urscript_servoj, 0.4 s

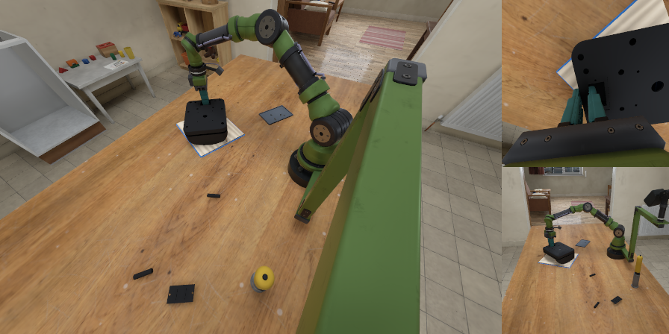R joints 23 52 30 63 -49 84 -57, 545 -74 90, -1 -1 -100, -61 79 0, 15. Camera 16 436 537, 29 -51 -81, -87 -49 0
servoj([0.3947, 0.9130, 0.5173, 1.0924, -0.8623, 1.4741, -0.9943])
rq_move(213)

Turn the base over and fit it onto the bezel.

servoj([0.3962, 0.9176, 0.5174, 1.0903, -0.8604, 1.4731, -0.9960])
rq_move(254)
